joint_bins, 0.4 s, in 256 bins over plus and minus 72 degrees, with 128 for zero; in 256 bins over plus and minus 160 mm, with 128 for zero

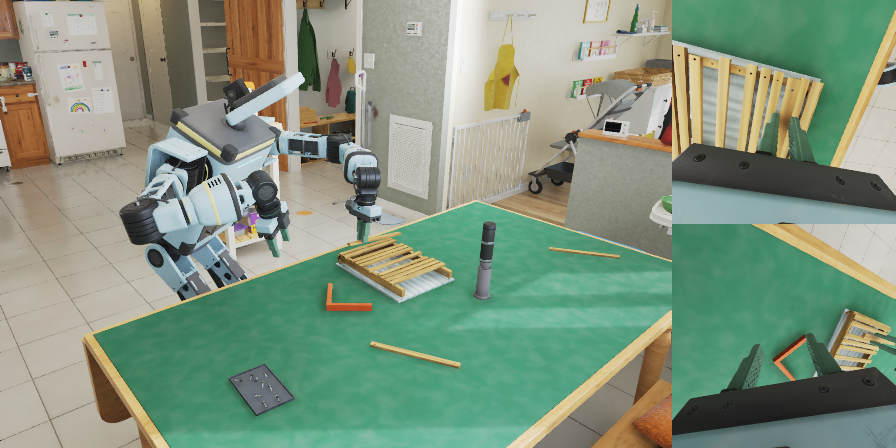R joints 104 73 -64 119 -77 85 45, 439 -305 183, 6 33 -94, -1 94 33, 59. L joints 120 6 -95 63 -83 84 -65, 585 -1 105, -5 -7 -100, -85 53 1, 15. Torso joints 367. Base. Camera 1091 -1533 804, -34 86 -37, 93 36 0

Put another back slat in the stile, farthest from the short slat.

128 128 128 128 128 128 128 137 125 128 127 128 126 125 127 0 128 128 128 128
